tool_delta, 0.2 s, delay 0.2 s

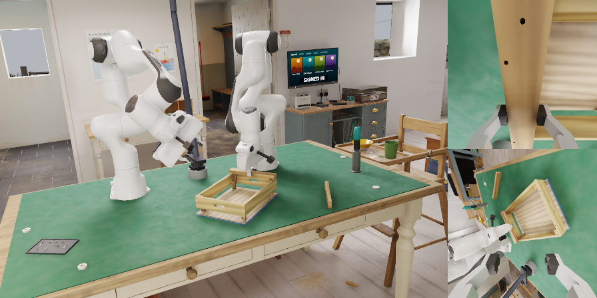R -133 363 1300, 65 70 28, -65 71 -28, 60. L 92 551 1573, 0 100 0, -50 0 -86, 34. Camera 650, -2 27 96, 100 6 0

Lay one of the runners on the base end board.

R500500500500500500500 L500501503500500500490
